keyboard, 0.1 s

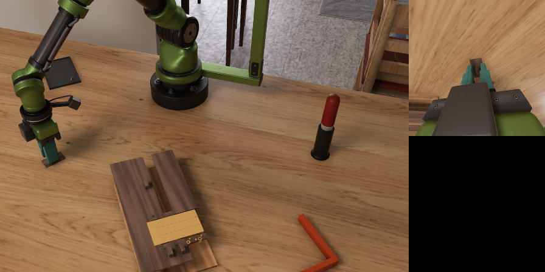R -381 831 833, 0 100 0, -63 0 78, 18. Camera 856, 0 68 74, 100 -1 0

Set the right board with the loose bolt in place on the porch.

> f2
